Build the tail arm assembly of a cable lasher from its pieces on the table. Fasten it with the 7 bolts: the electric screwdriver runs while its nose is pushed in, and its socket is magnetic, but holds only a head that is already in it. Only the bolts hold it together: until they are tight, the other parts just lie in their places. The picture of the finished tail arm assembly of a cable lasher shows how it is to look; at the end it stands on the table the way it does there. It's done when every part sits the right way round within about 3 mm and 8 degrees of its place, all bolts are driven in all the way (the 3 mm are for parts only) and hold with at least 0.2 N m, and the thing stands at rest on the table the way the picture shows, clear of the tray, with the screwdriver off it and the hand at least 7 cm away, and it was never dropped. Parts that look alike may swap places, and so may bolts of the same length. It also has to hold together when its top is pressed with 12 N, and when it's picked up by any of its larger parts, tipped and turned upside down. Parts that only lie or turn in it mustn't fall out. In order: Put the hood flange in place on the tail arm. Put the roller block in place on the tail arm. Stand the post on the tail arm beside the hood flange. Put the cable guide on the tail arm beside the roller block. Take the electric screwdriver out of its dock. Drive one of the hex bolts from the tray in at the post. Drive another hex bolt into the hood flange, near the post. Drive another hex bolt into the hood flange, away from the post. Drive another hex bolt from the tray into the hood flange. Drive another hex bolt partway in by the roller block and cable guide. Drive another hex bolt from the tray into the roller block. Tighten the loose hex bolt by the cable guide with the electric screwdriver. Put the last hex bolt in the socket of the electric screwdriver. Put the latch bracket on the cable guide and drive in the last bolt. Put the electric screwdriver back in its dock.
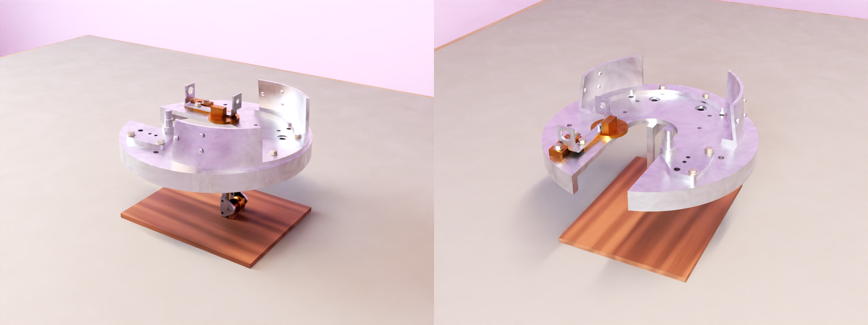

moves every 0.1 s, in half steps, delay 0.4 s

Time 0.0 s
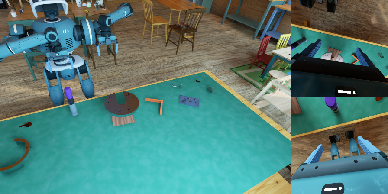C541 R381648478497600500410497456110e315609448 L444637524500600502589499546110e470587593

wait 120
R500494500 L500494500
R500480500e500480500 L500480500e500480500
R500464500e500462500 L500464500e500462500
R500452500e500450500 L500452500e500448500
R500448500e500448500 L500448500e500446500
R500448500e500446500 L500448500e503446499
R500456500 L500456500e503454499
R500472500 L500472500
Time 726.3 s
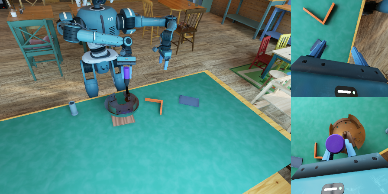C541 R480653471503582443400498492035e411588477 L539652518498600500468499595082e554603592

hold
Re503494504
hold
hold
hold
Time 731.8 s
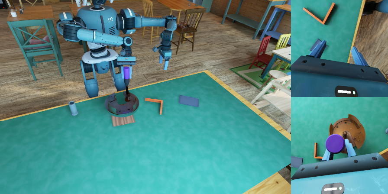C541 R480653471503582443400498492035e411587477 L539652518498600500468499595082e554603592

hold
hold
hold
hold
hold
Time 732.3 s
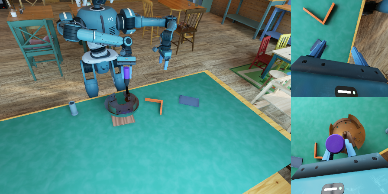C541 R480653471503582443400498492035e411587477 L539652518498600500468499595082e554603592

hold
hold
hold
hold
hold
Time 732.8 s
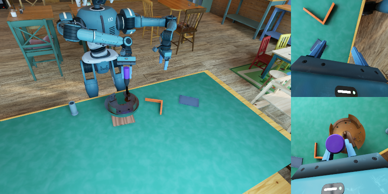C541 R480653471503582443400498492035e411587477 L539652518498600500468499595082e554603592

hold
hold
hold
hold
hold
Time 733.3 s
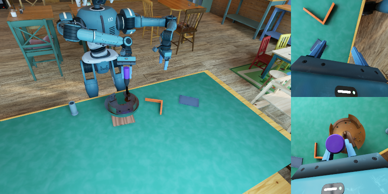C541 R480653471503582443400498492035e411587477 L539652518498600500468499595082e554603592

hold
hold
hold
hold
hold
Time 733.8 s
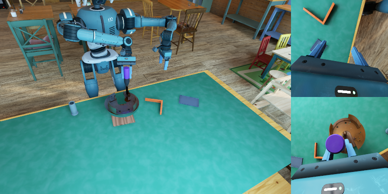C541 R480653471503582443400498492035e411587477 L539652518498600500468499595082e554603592

hold
hold
hold
hold
hold
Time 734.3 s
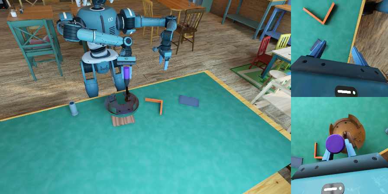C541 R480653471503582443400498492035e411587477 L539652518498600500468499595082e554603592

hold
hold
hold
hold
hold
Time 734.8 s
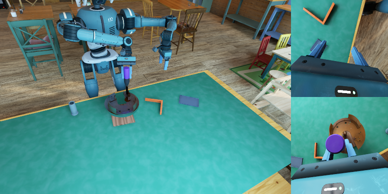C541 R480653471503582443400498492035e411587477 L539652518498600500468499595082e554603592

hold
hold
hold
hold
hold
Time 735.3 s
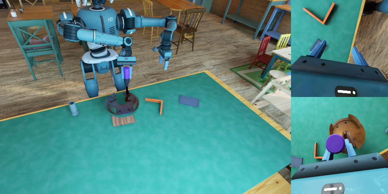C541 R480653471503582443400498492035e411587477 L539652518498600500468499595082e554603592

hold
hold
hold
hold
hold
